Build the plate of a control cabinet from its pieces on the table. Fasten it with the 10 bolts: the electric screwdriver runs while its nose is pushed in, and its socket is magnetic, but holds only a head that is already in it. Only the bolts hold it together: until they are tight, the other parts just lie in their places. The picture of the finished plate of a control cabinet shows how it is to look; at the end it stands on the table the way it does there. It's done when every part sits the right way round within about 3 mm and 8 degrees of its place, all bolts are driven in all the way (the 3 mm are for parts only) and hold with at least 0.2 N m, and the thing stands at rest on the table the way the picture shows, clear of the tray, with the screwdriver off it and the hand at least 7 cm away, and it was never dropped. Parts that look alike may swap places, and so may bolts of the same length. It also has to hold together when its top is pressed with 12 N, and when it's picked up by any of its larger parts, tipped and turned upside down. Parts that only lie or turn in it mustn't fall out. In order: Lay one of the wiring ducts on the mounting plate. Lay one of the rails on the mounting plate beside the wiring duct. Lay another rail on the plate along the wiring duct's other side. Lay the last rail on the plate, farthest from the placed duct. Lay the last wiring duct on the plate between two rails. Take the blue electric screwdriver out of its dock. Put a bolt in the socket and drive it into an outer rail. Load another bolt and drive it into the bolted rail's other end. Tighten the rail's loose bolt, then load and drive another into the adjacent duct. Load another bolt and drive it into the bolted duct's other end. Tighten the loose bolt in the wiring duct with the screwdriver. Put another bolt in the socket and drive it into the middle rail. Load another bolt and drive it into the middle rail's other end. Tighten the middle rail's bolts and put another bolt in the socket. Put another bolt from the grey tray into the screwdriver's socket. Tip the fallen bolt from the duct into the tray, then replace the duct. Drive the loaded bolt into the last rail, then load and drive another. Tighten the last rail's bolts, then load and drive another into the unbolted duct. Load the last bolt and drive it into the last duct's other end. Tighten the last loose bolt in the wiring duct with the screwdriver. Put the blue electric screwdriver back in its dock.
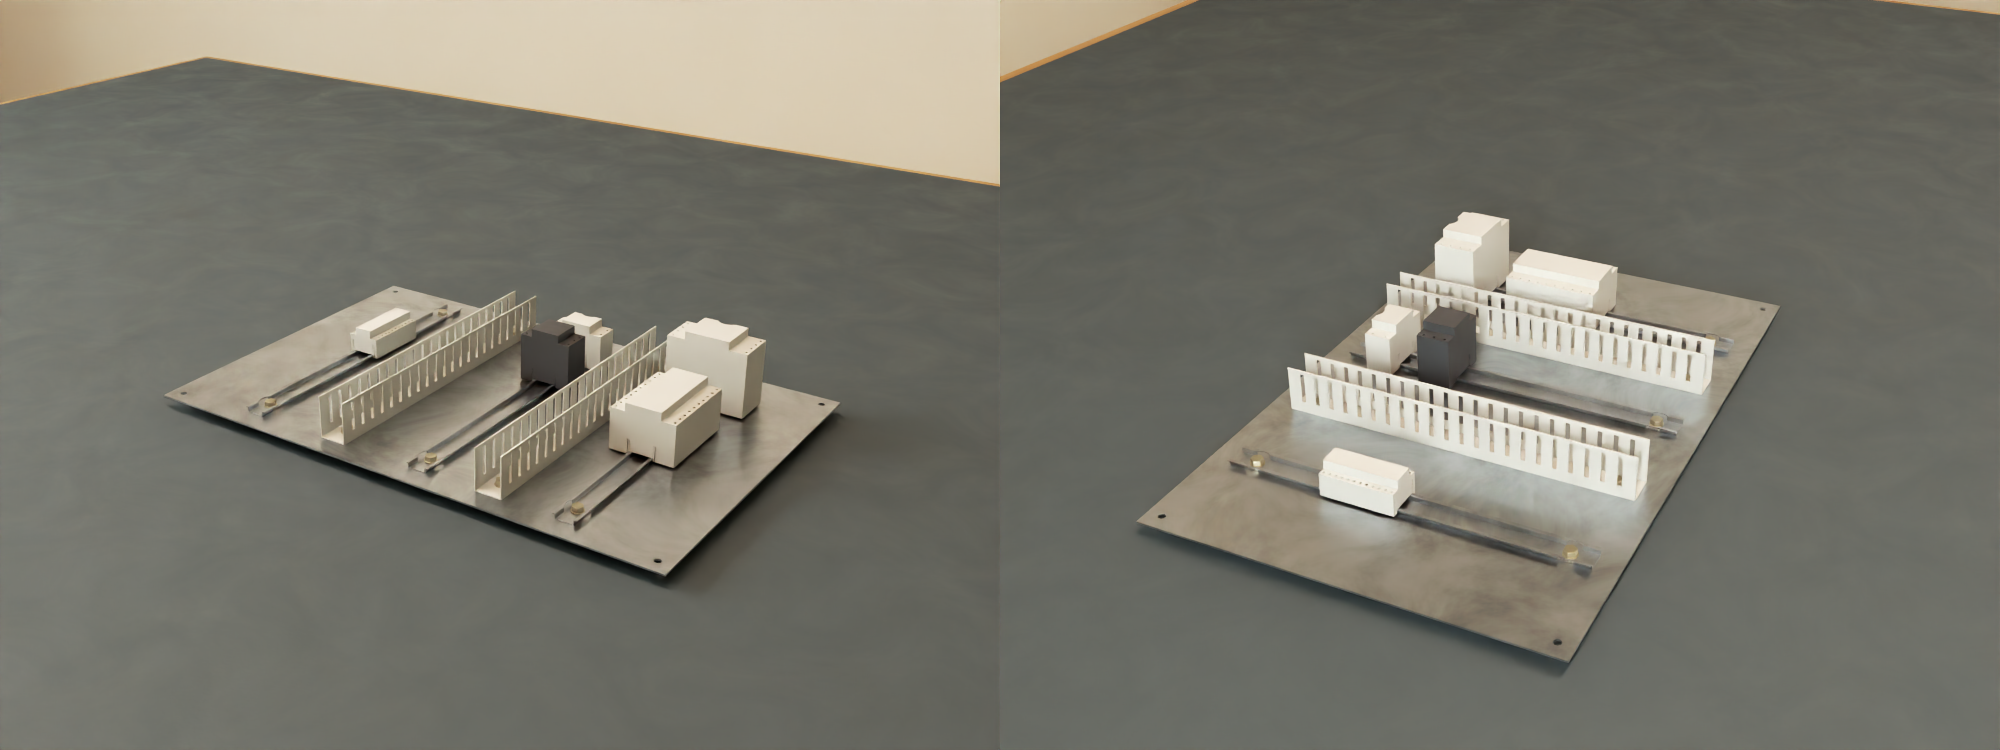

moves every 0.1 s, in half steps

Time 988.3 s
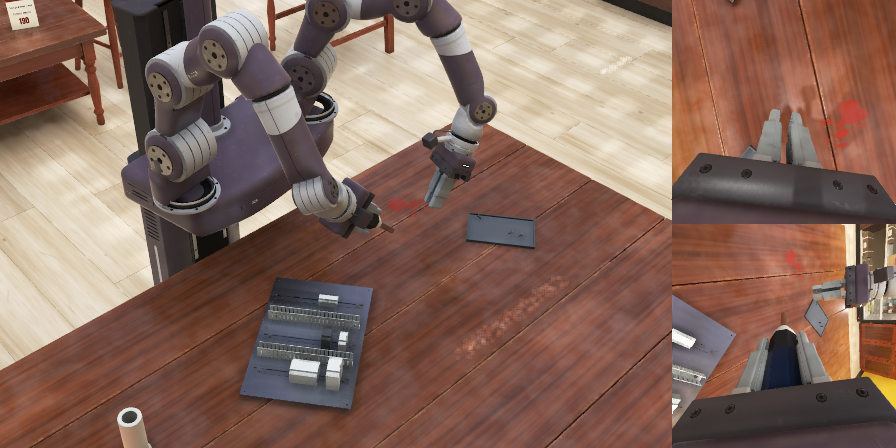C539 R518758569545569557552428545032e460660556 L553785613464589473461512591013e537676639

hold
hold
hold
hold
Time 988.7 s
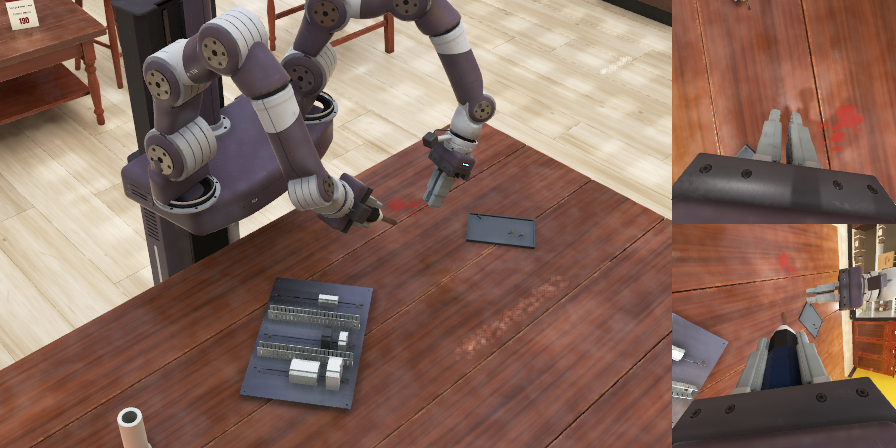C539 R518757570546568557552427545033e460660557 L553785613464589473460512591013e537676639

R494496485496500503500 L500500500497504496500
R488494459490498510500 L504500502494514494500
R485496432486494517500 L509502500493524492500
R484498413483494523500 L513504498492530489500
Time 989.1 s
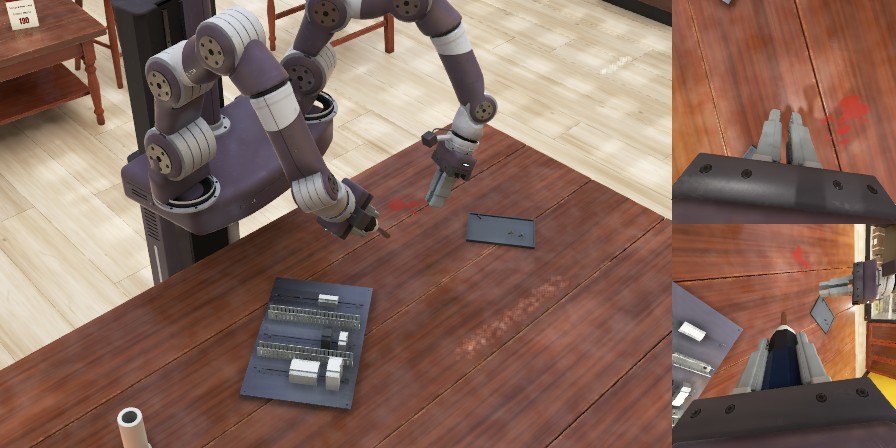C539 R516757560538576553557435551032e459659555 L554786613465590474472517595013e537677639

R485500412480494523500 L514504496492530489500
R485500419481494522500 L511502497493528492500
R485498423480498521500 L512500500491528491500
R484496421474502522500 L512502500491530488500
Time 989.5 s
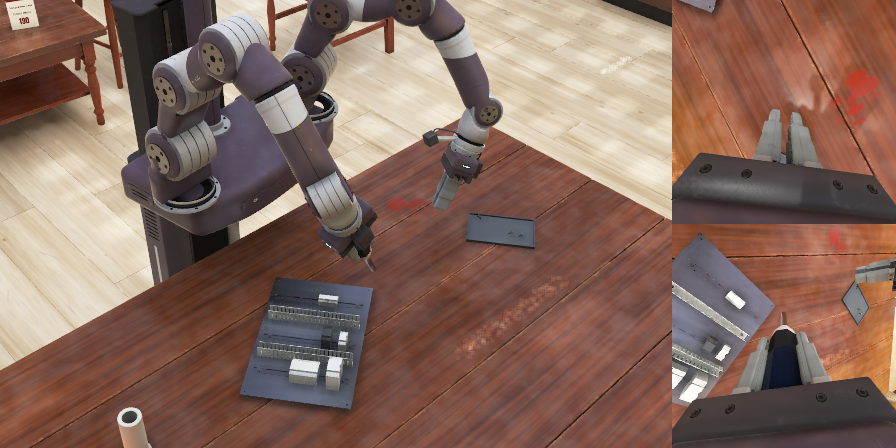C539 R513757545525586545563451560032e461659551 L557787612465591476492523597013e538678638

R485496419470504522500 L513502501491534488500
R485500419468506521500 L513502501491536488500
R485500419466508520500 L514502499491536488500
R485500423466510520500 L514504499491536488500
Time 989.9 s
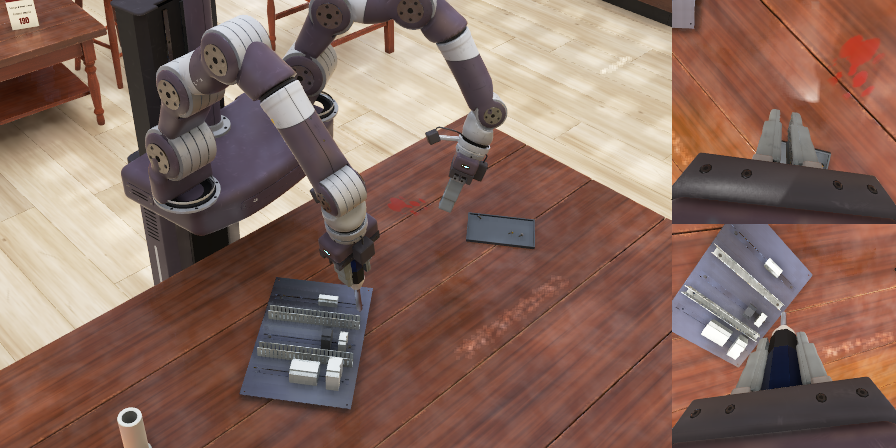C539 R510758528511596524572476565032e462659549 L560787612467592478519529594013e539679637

R485502432468510517500 L513502501491536488503
R486504442470510513500 L513502501491536488500
R490510456476508510500 L513502501492536489500
R495522472484506507500 L516502500491536491496
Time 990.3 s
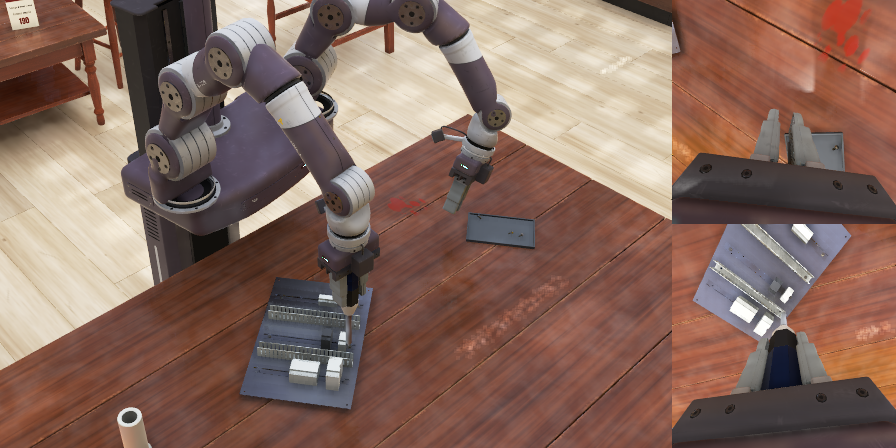C539 R507760514501600502578497562032e464660549 L564788612470593481548533581015e540681636

R496528486 L516502500491536491500
R497524496497500501500 L516504500491536488500
R497512501 L514502499491536488500
R497502501 L514500499492536489500
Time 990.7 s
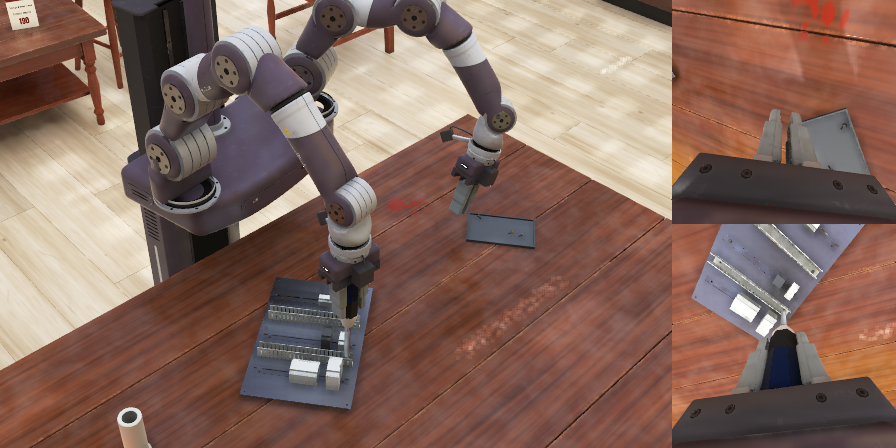C539 R507765513500600500578500562032e466663547 L568789611472594483571533563012e541682635

L514500499492536489500
L513502501491536491503
L513504501493536492500
L514502499494536490496
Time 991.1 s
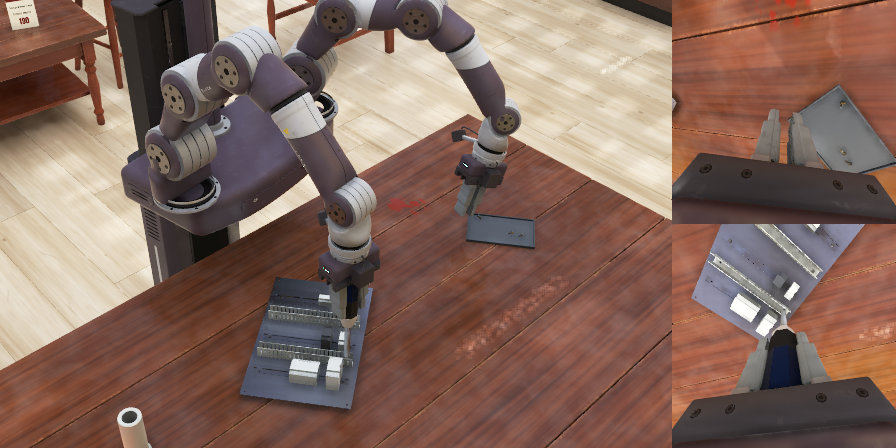C539 R507765513500600500578500562032e466663547 L570790611473595485585531543015e542684635

L514502499494536490500
L516502500493538492500
L516502500493538492500
L516502500492536489500
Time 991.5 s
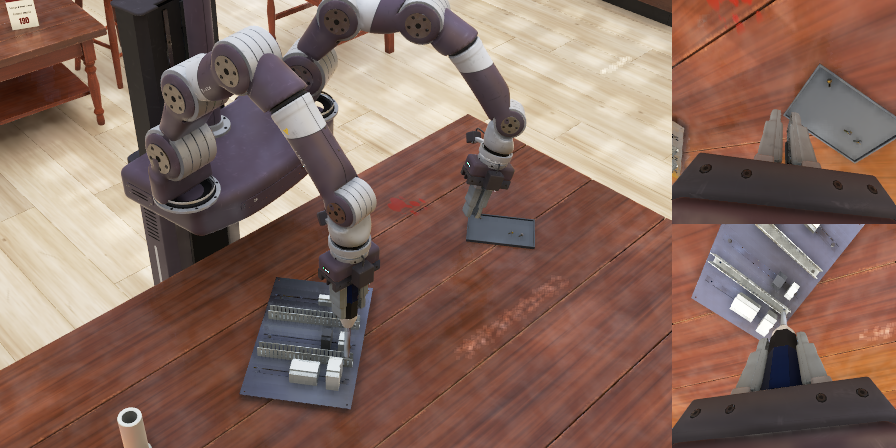C539 R507765513500600500578500562032e466663547 L575791611476596487596526513011e543685634

L513502501494536490500
L513502501493538492500
L516502500493538492503
L516502500495536493500
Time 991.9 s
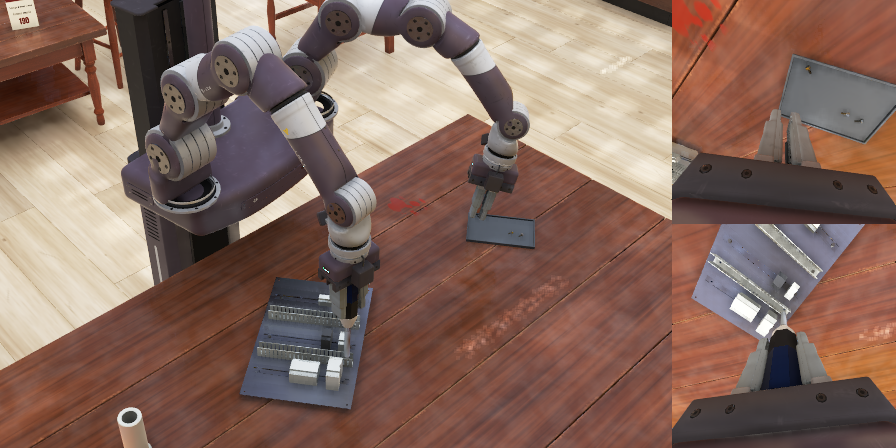C539 R507765513500600500578500562032e466663547 L578792611478597489597520485014e544687633

L514502499496536491500
L513502501495538493496
L513500501495538493500
L516500500495538493500
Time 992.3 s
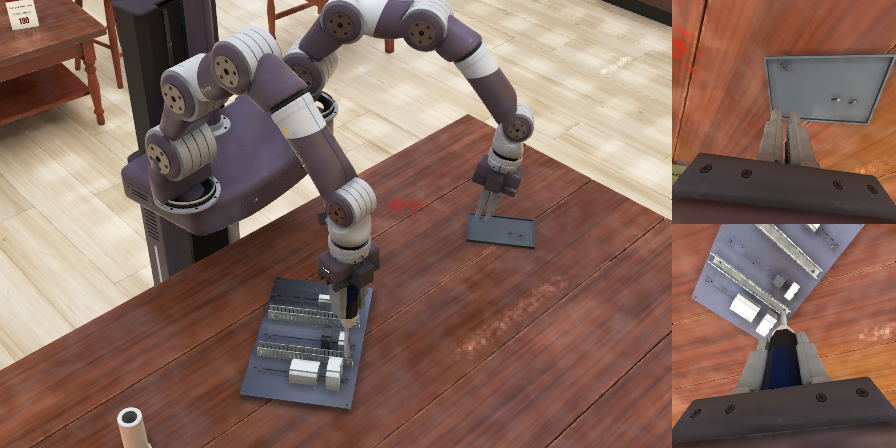C539 R507765513500600500578500562032e466663547 L581792611480598491591515461010e545688632

L514502499496538491500
L514504499496538491500
L513504501495538493500
L516502500497538494500
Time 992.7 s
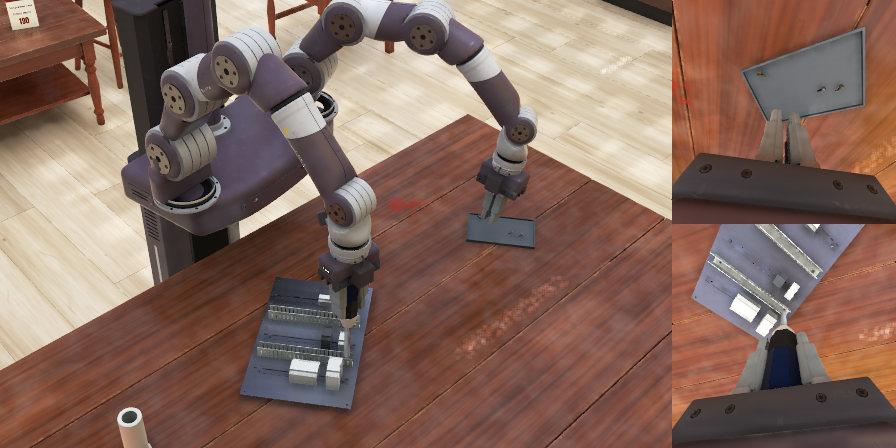C539 R507765513500600500578500562032e466663547 L585793610484598494575508434010e546690631

L516502500497538494500
L514500499497538494500
L514500499497538494500
L514502499497538494500
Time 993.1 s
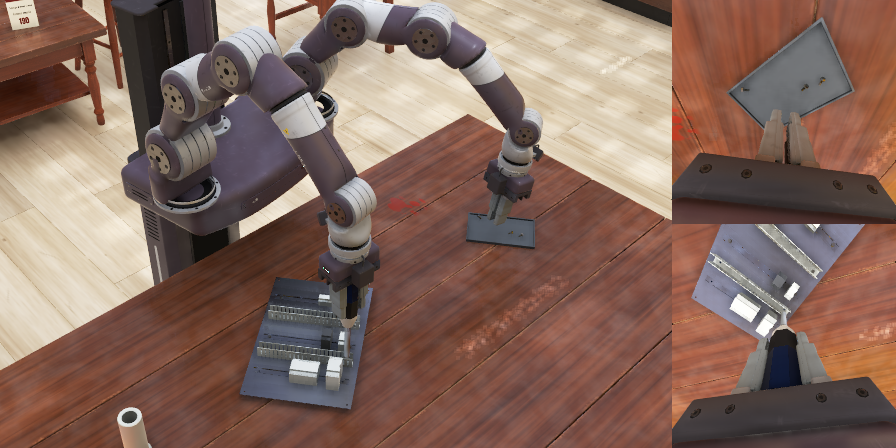C539 R507765513500600500578500562032e466663547 L589794610487599496553504416010e547692631

L514502499497538494500
L514502499498538492500
L514504499499536493500
L512506500498534495500
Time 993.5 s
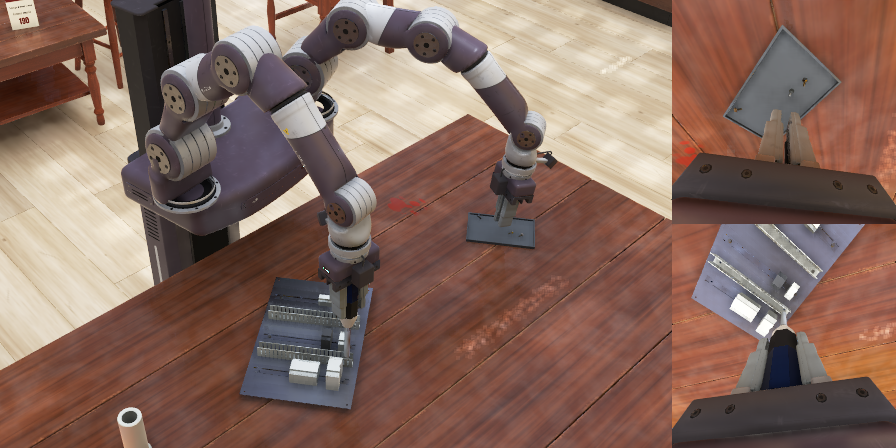C539 R507765513500600500578500562032e466663547 L592795609490599498528501404010e548693630

L510510499497528496500
L507518499499520497500
L504520502499512497500
L501518503
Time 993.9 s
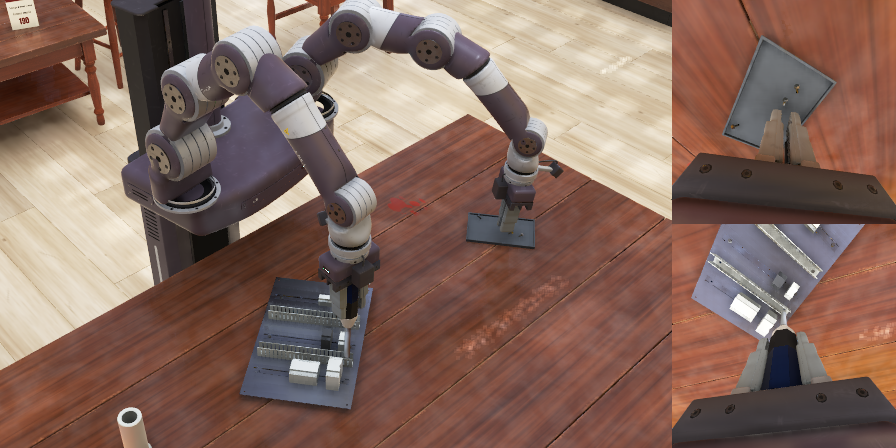C539 R507765513500600500578500562032e466663547 L594799609492600498515499401010e549697629

L499512502
L497504501
hold
hold
hold
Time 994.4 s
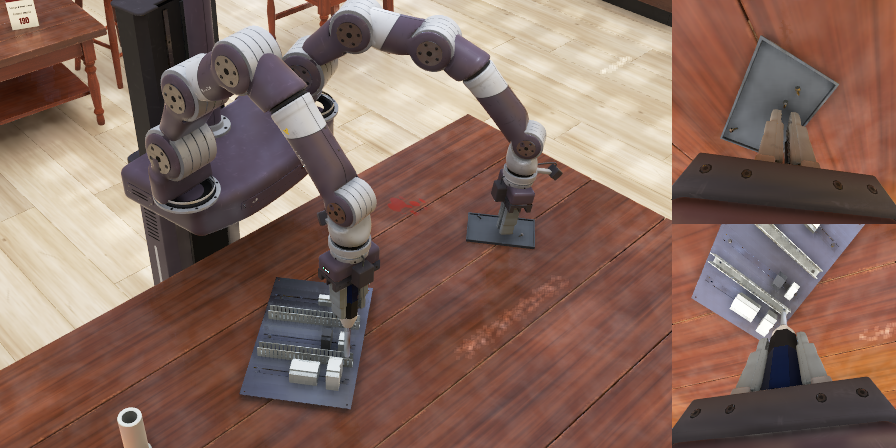C539 R507765513500600500578500562032e466663547 L594800609492600498515499401010e549698629

hold
hold
hold
hold
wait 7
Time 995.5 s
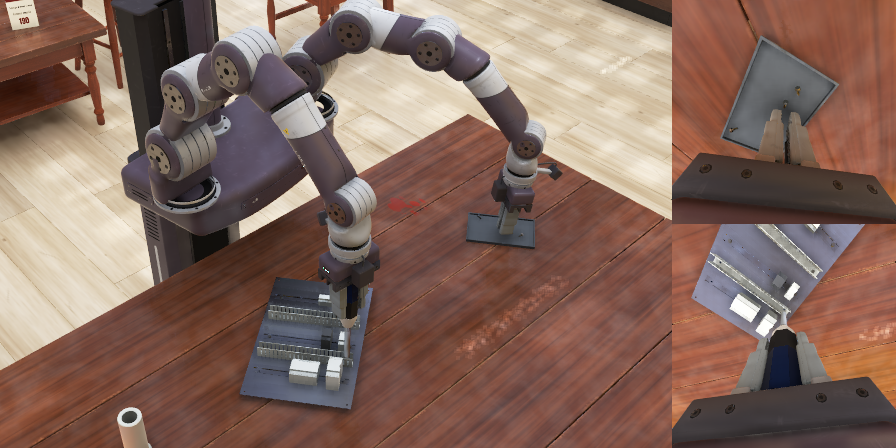C539 R507765513500600500578500562032e466663547 L594800609492600498516499401010e549698629

hold
hold
hold
hold
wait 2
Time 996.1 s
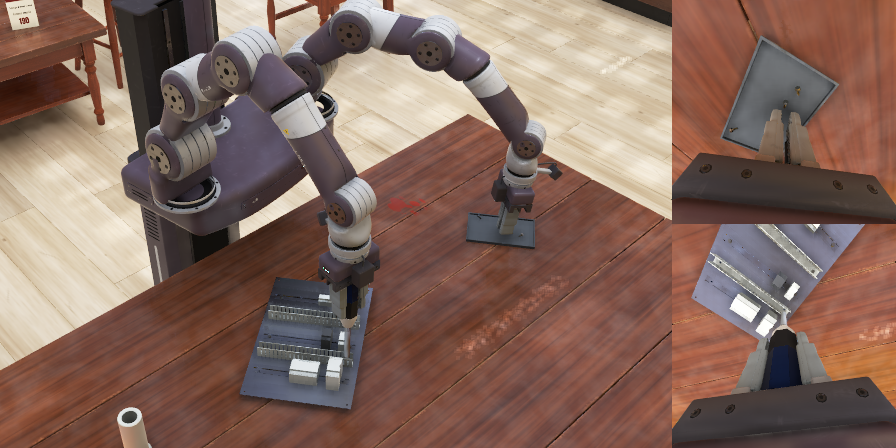C539 R507765513500600500578500562032e466663547 L594800609492600498516499401010e549698629

hold
hold
hold
hold
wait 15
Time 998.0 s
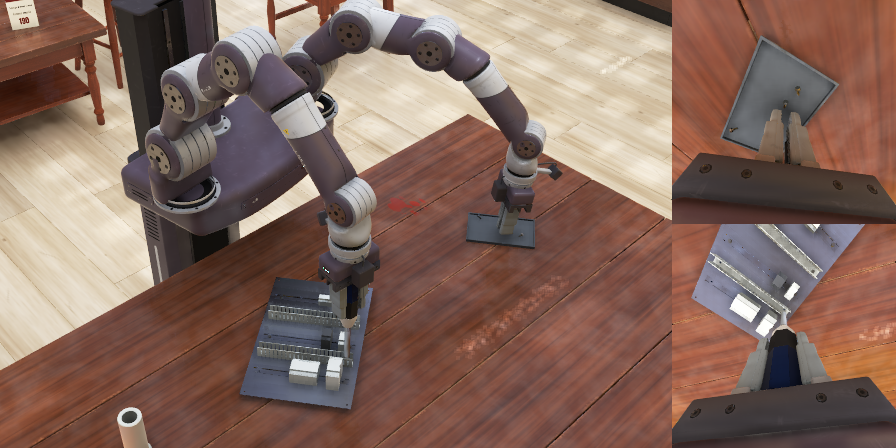C539 R507765513500600500578500562032e466663547 L594800609492600498516499401010e549698629

hold
hold
hold
hold
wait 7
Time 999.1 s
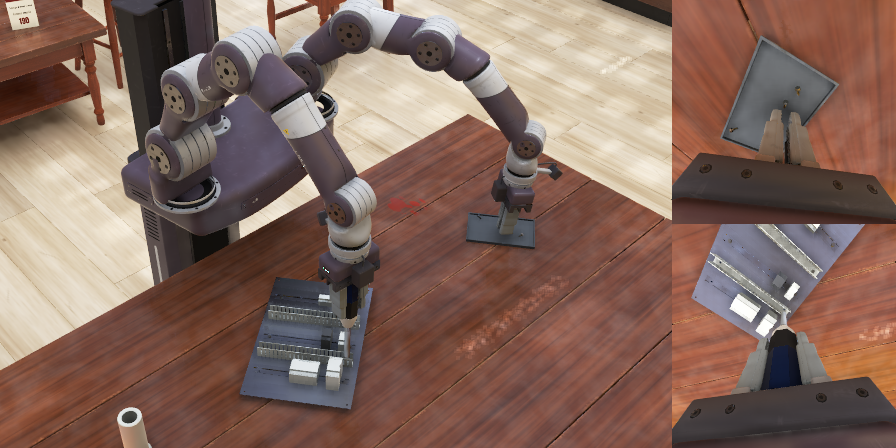C539 R507765513500600500578500562032e466663547 L594800609492600498516499401010e549698629

hold
hold
hold
hold
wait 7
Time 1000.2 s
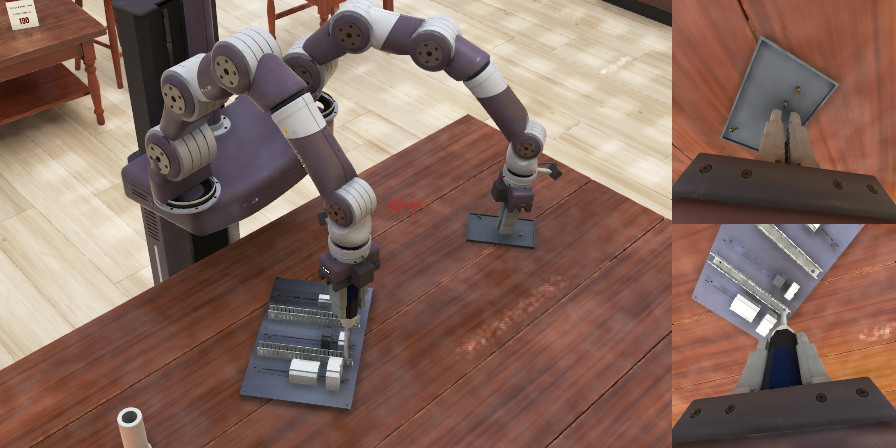C539 R507765513500600500578500562032e466663547 L594800609492600498516499401010e549698629

R498498504
R497502505
R497506505
R499508502
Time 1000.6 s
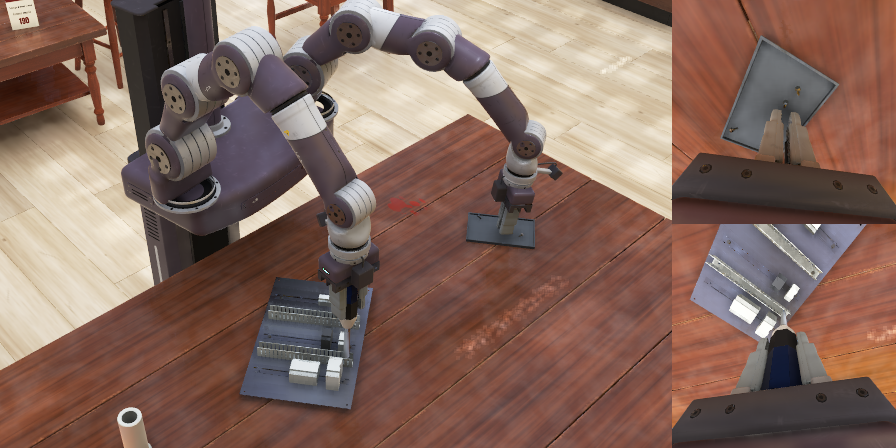C539 R507766514500600500578500562032e466663547 L594800609492600498516499401010e549698629

R498506499
R498506499
R497506501
R499504502
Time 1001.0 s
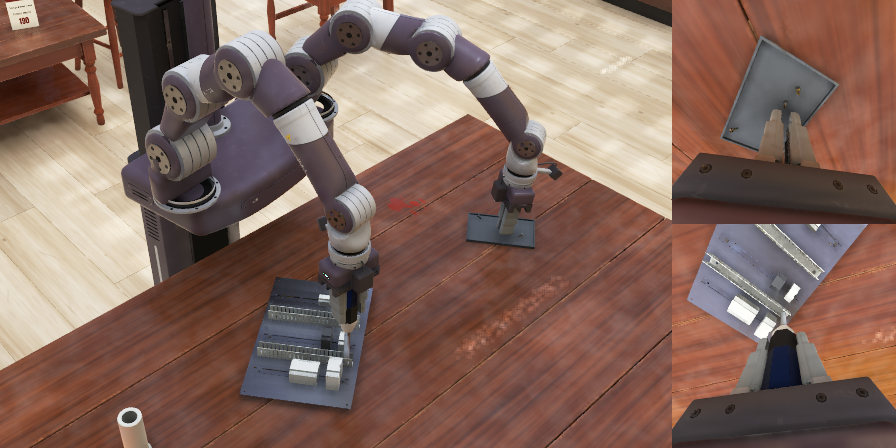C539 R507769514500600500578500562032e467664546 L594800609492600498516499401010e549698629

R499502502
R499502502
R497502501
R497502501
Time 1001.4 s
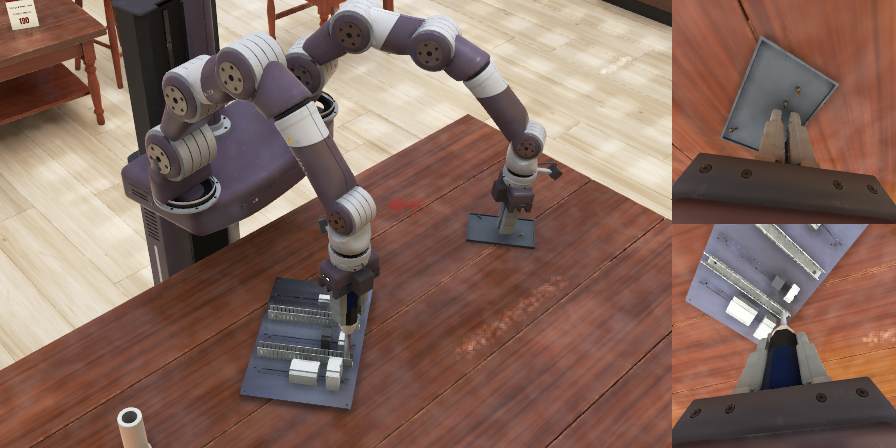C539 R507770514500600500578500562032e468665546 L594800609492600498516499401010e549698629

hold
R499500502
R497502501
hold
R497496501
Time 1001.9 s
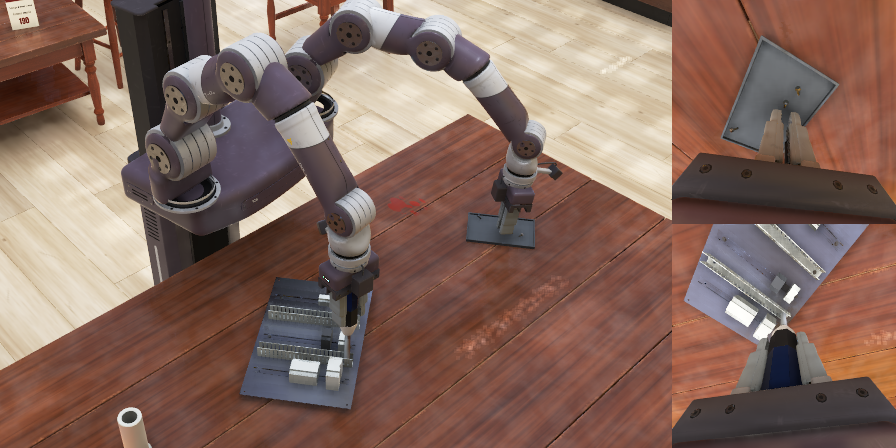C539 R507770514500600500578499562032e468665546 L594800609492600498516499401010e549698629

hold
hold
hold
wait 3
L499500502
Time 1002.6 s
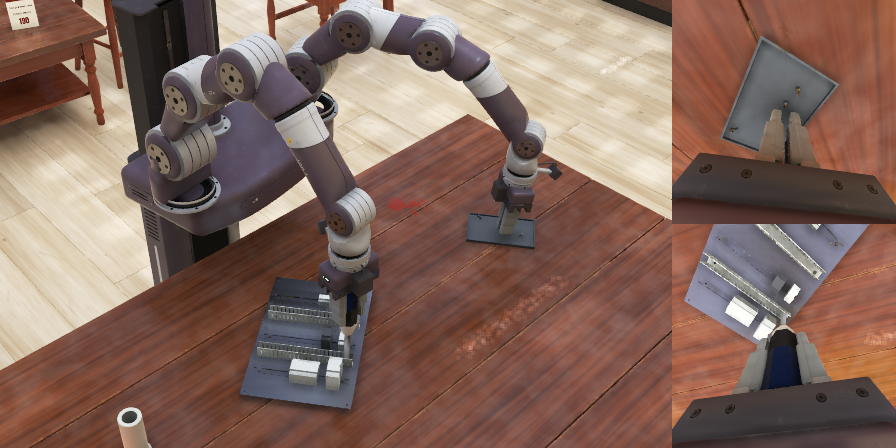C539 R507770514500600500578500562032e468665546 L594800609492600498516499401010e549698629

R498498504 L499504502
R496498503 L499508502
R495496497 L499510502
R497496496 L499510502
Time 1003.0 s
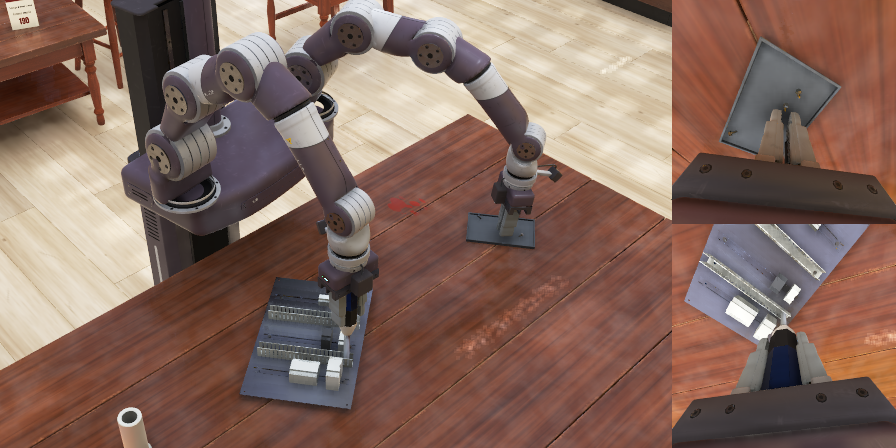C539 R507770514501600500578499562032e468665546 L594802609492600498515499401010e550699629

R503496499 L497508501
R501498503
R495498504
R495498502
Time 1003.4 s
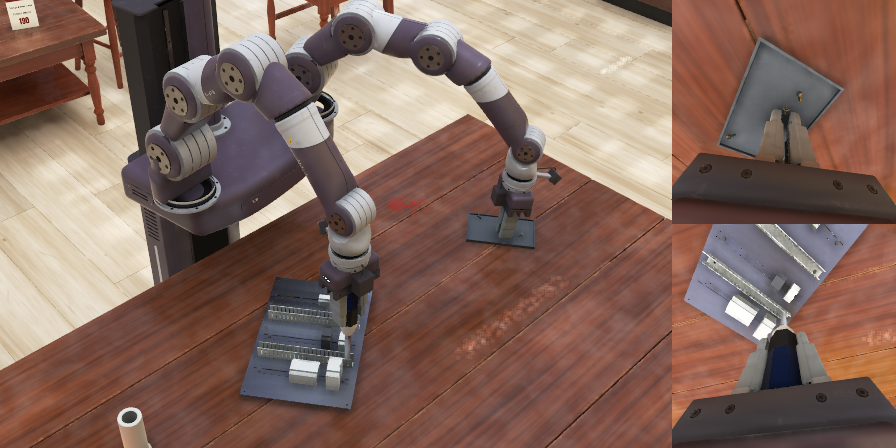C539 R507770514500600500578500562032e468665546 L594803609492600498516499401010e550700629

R499498497
R501496498
R500496504
R498496508
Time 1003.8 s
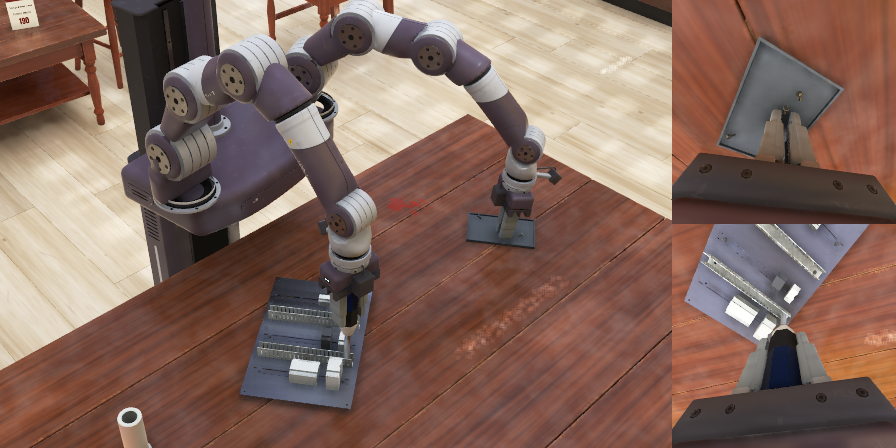C539 R507770514500600500578500562032e468665546 L594803609492600498516499401010e550700629

R499496506
hold
hold
hold
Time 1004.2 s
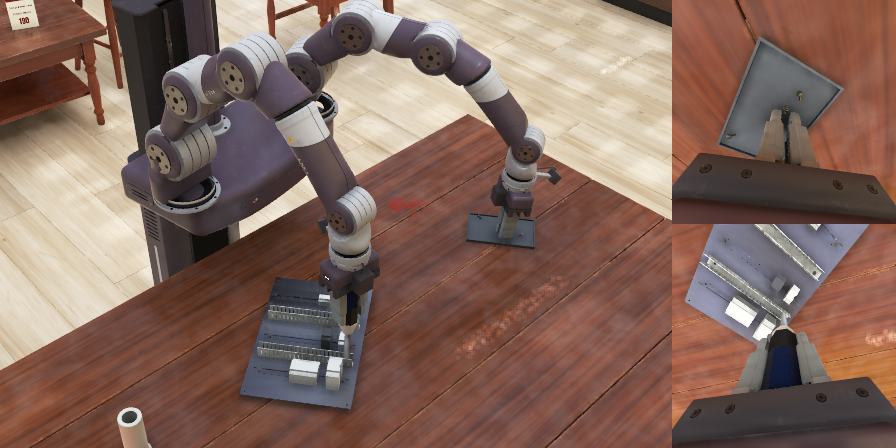C539 R507770514500600500578500562032e468665546 L594803609492600498516499401010e550700629

hold
L499500502
R498496499 L499502502
R498498499
R499500497
R498502499
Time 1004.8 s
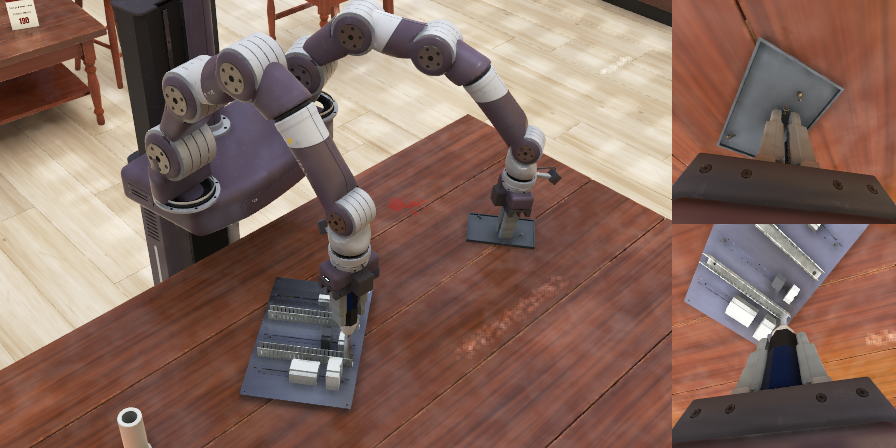C539 R507770514500600500578499562032e468665546 L594803610492600498516499401009e550700629

R498506499
hold
hold
hold
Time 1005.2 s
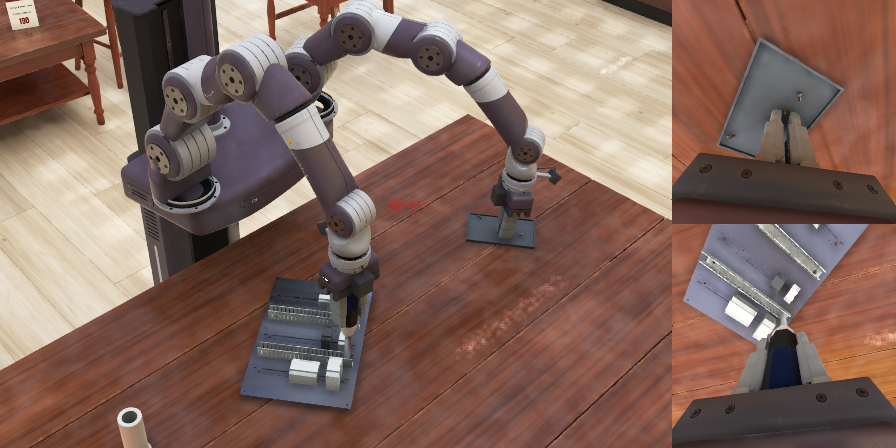C539 R507771514500600500578499562032e468665545 L594803610492600498516499401009e550700629

hold
hold
R495504502
hold
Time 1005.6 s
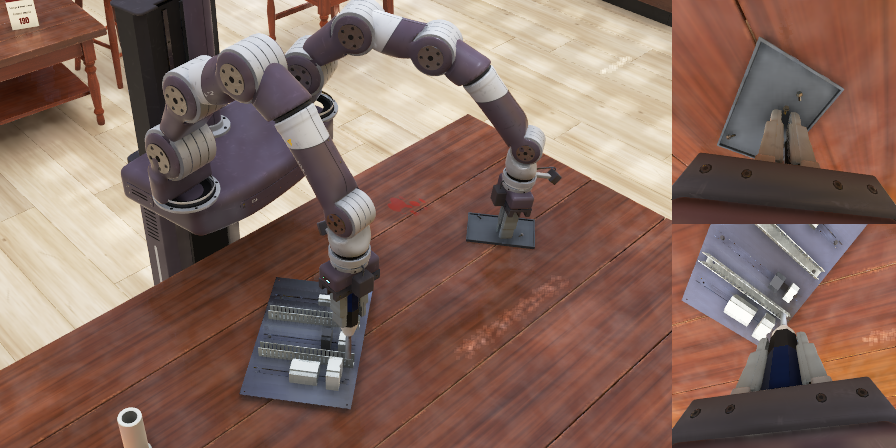C539 R507771514501600500578499562032e468665545 L594803610492600498516499401009e550700629

hold
hold
R495506502
R495506502
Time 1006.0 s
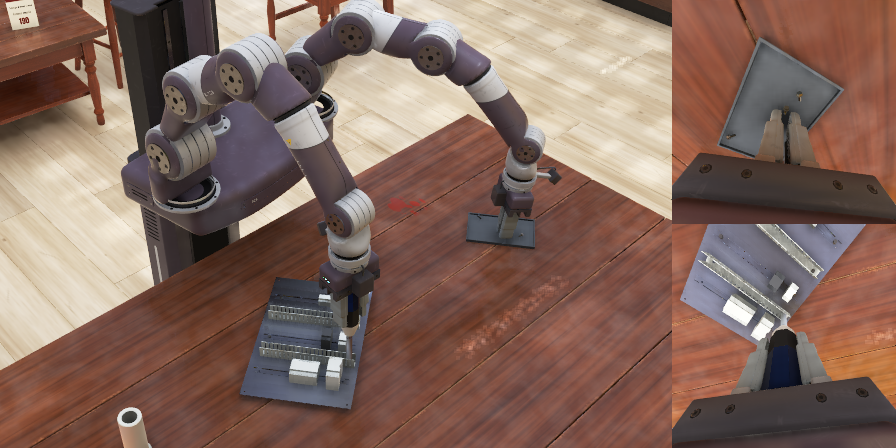C539 R508771514502600500578498562033e468665545 L594803610492600498516499401009e550700629

R493502501
R493498501
R493496501
R493496501
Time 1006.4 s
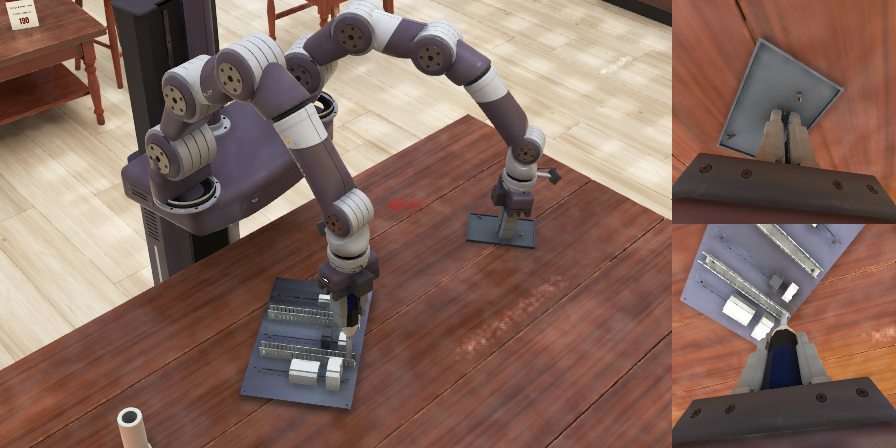C539 R507770514503600500578498562033e467665546 L594803610492600498516499401010e550700629

hold
hold
hold
hold
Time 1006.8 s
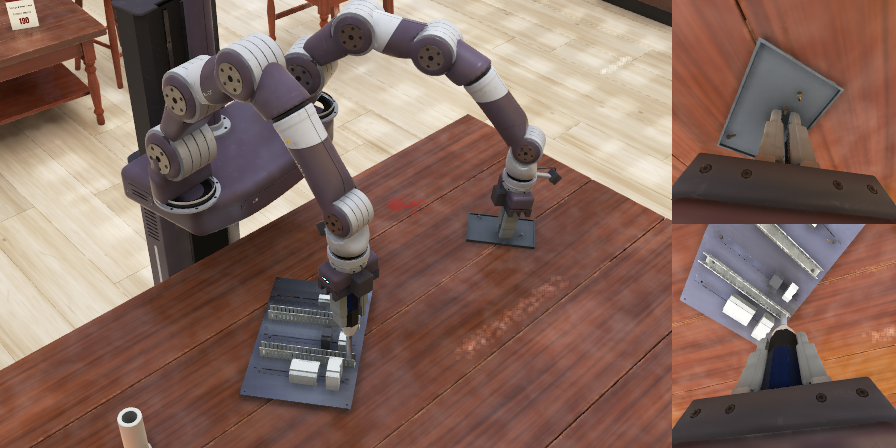C539 R507770514503600500578498562033e467665546 L594803610492600498516499401010e550700629

hold
hold
hold
L497500501
L496500503500500500503
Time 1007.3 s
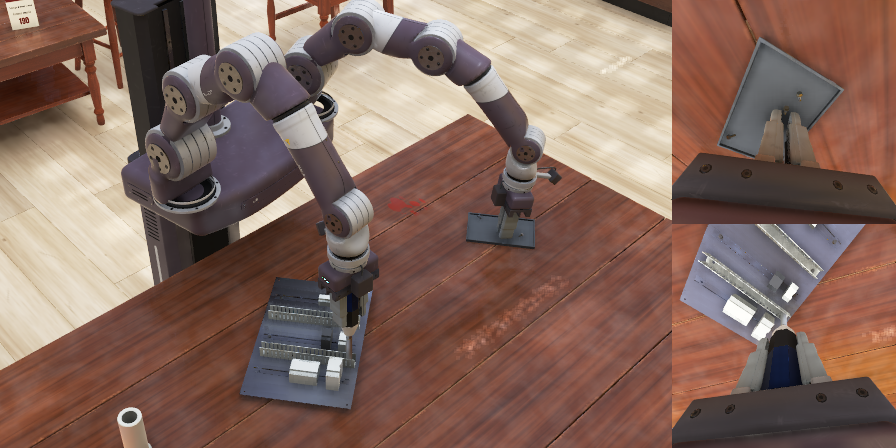C539 R507770514503600500578498562033e467665546 L594803610492600498516499401010e550700629

L496500503500500500503
R495500502 L496500503500500500494
R495502502 L497500501
R492504502 L500500500
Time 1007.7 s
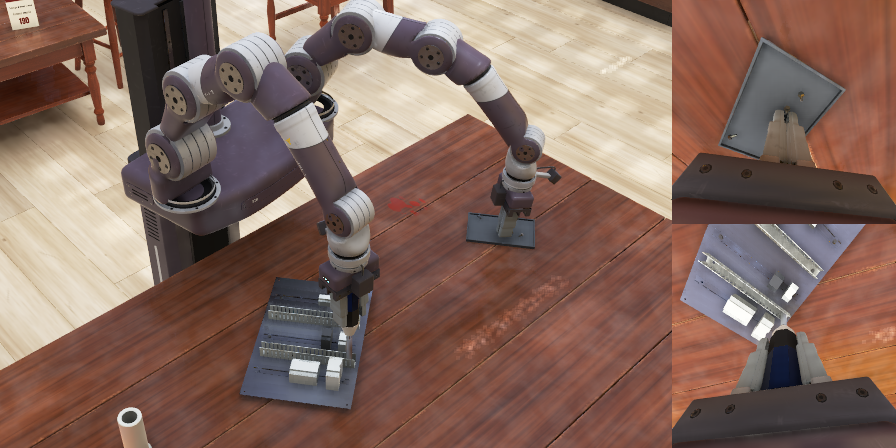C539 R508770514502600500578498562032e468665546 L594803610492600498516499401004e550700629

R493506501 L503500499
hold
L502498501
hold
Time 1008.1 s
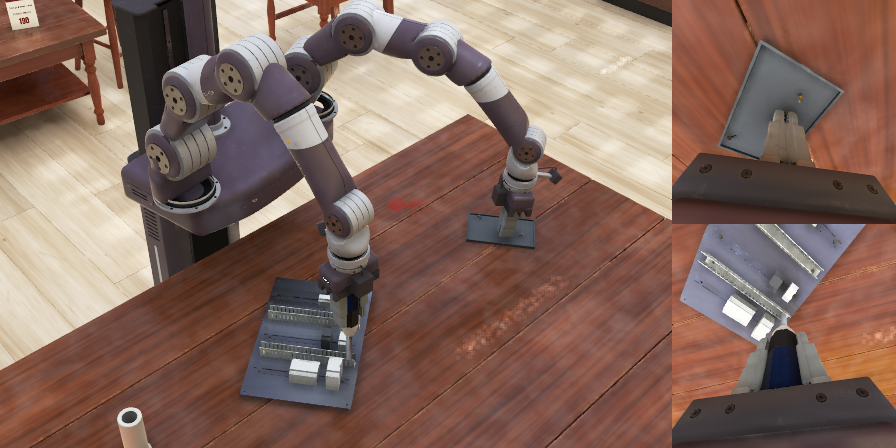C539 R508771514502600500578498562032e468665545 L594803610492600498516500401003e550700629

hold
L498498499500500500495
hold
R494504499
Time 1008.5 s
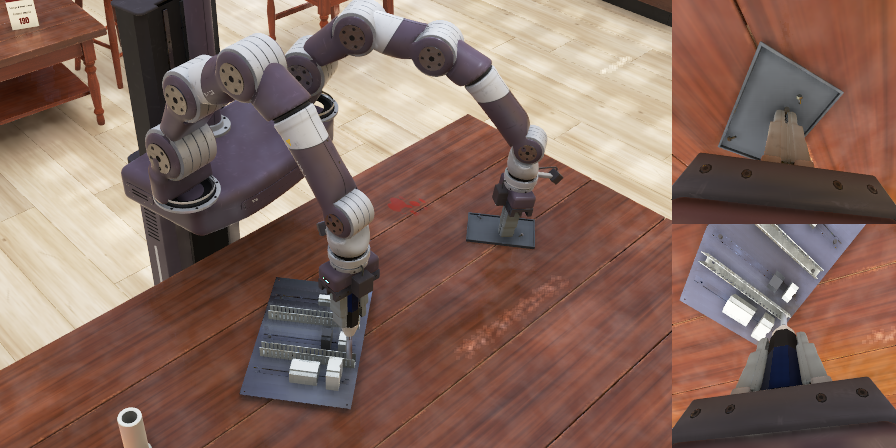C539 R508771514502600500578498562032e468665545 L595803610492600498516499401002e551700629

L497496501
L497492501
R495504502 L498484499
L498474499
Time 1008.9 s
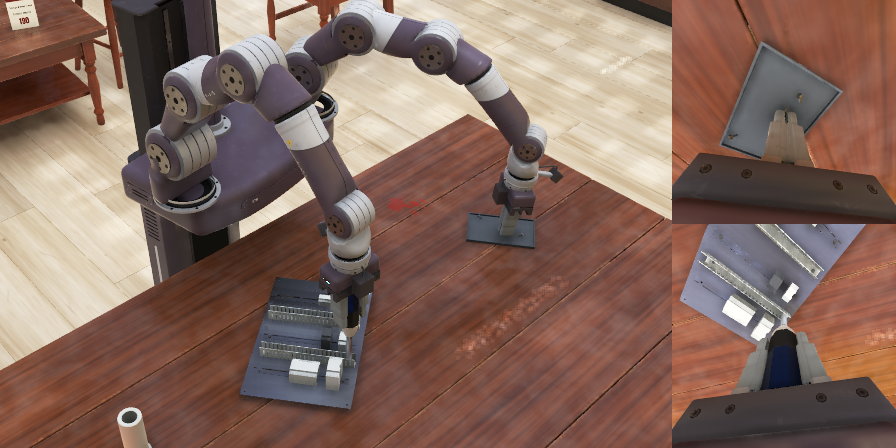C539 R508771514502600501578498562032e468665545 L595803610492600498516499401002e550699629

R493504501 L498468499
L498468499
L500476500
R493500501
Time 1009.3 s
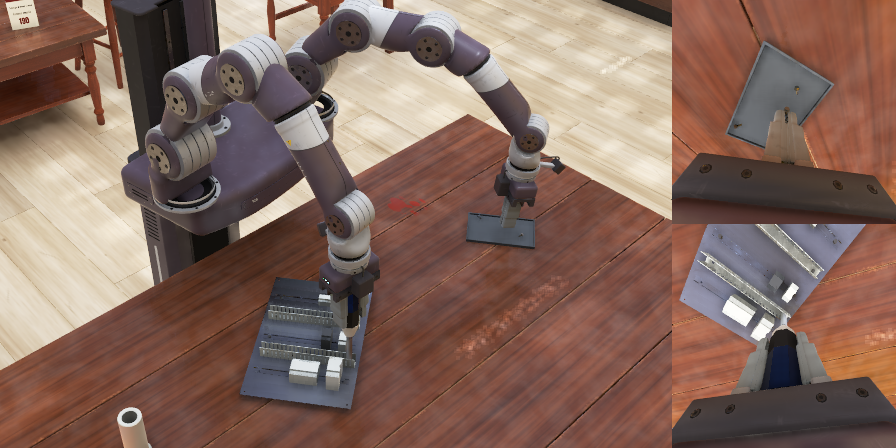C539 R508771514502600500578498562032e468665545 L595796610492600498516499401002e549695629

R493496501
R493494501
hold
R493494501
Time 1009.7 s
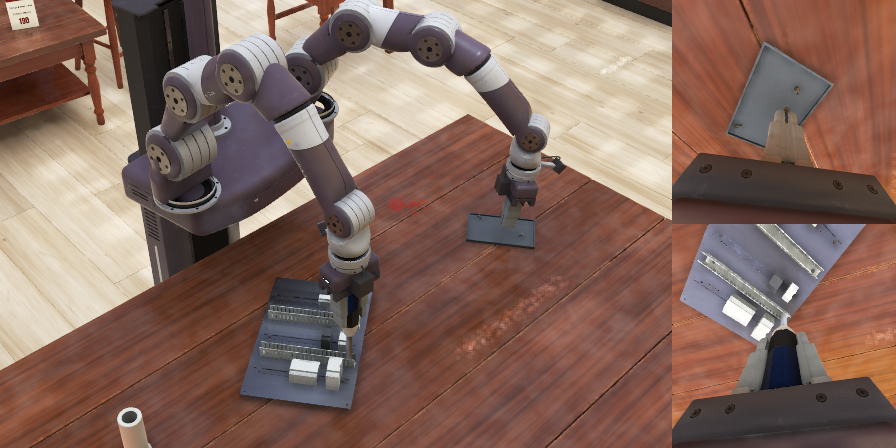C539 R508771514502600501578498562032e468665546 L595796610492600498516500401002e549695629

hold
R493494501
hold
hold
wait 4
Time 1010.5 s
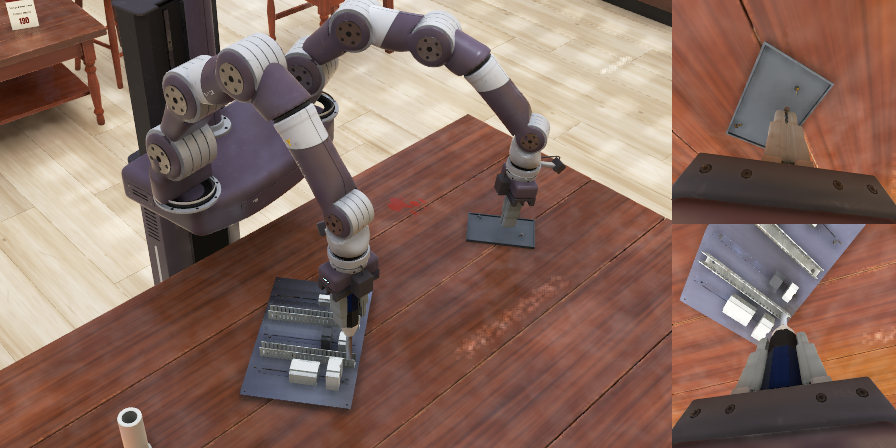C539 R507771514502600500578498562032e467665546 L595796610492600498516500401002e549695630

hold
hold
hold
hold
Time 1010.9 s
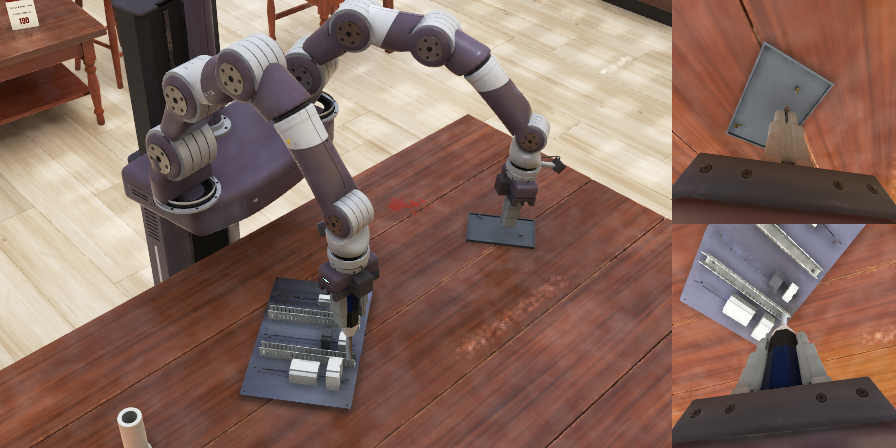C539 R507771514502600500578498562032e467665546 L595796610492600498516500401002e549695630

hold
hold
hold
hold
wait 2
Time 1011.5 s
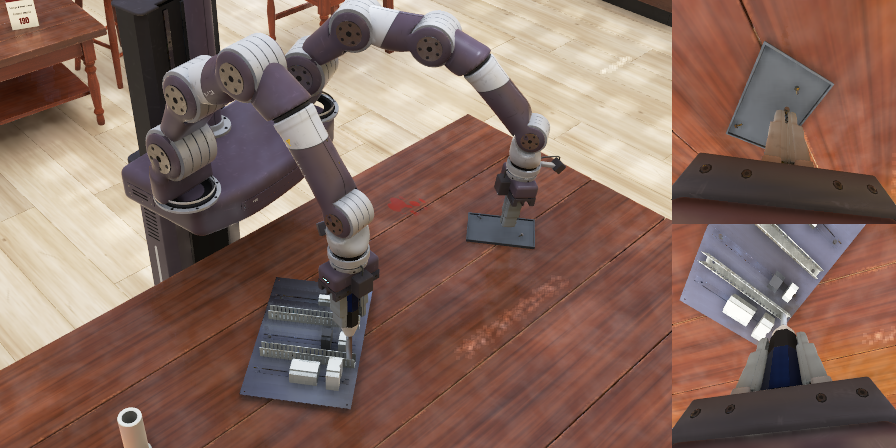C539 R507771514502600500578498562032e467665546 L595796610492600498516500401002e549695630

hold
hold
R493490501
R493478501
R493468501
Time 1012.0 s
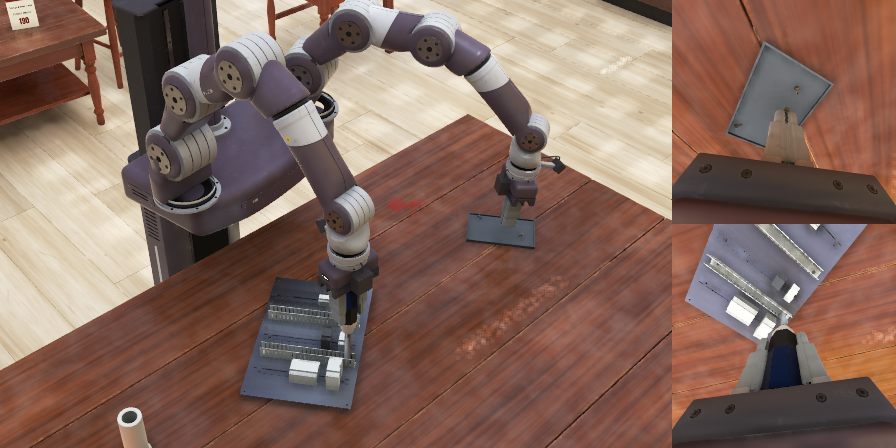C539 R507769514501600500578499562032e467664546 L595796610492600498516500401002e549695630

R497466501
R499474502
R500484500
hold
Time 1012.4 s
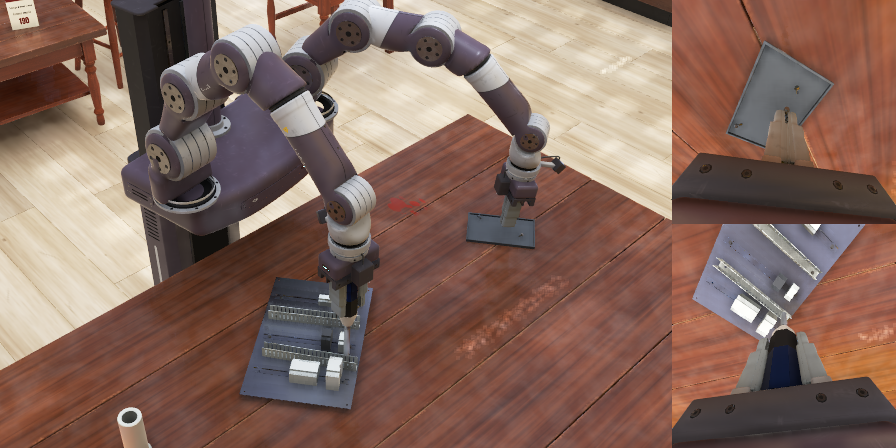C539 R507764514500600500578500562032e466662548 L595796610492600498516500401002e549695629

R497496501
L497498501
hold
hold
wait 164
